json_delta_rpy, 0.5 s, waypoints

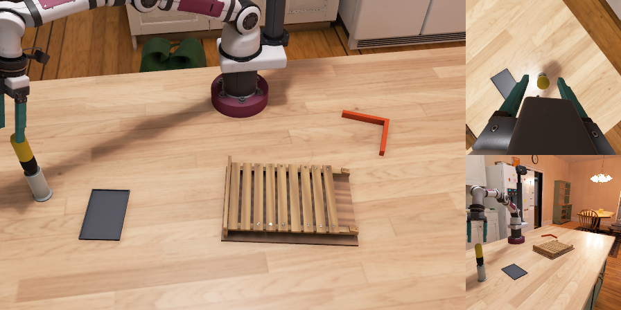R 304 -546 236, 24 -25 -94, -72 -69 0, 60. Camera 1131 -171 995, -67 9 -74, 13 99 0

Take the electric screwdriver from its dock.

{"arm": {"position": {"x": 1.4, "y": -2.3, "z": -105.4}, "rotation": {"roll": 0.1, "pitch": 0.0, "yaw": 0.0}}}
